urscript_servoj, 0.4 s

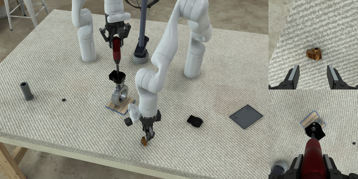R joints 49 16 9 76 -2 88 -6, 380 -35 373, 1 0 -100, 57 -82 0, 35. L joints 14 48 -7 74 6 58 41, 613 158 90, 0 0 -100, -88 -47 0, 48. Camera 1250 253 989, -69 -16 -70, -23 97 0
servoj([0.8611, 0.2810, 0.1620, 1.3186, -0.0381, 1.5326, -0.1036]) # right
rq_move(151) # right
servoj([0.2378, 0.8445, -0.1179, 1.2969, 0.1044, 1.0042, 0.7140]) # left
rq_move(112) # left

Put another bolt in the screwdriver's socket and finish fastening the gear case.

servoj([0.8612, 0.2813, 0.1613, 1.3377, -0.0380, 1.5129, -0.1036]) # right
rq_move(182) # right
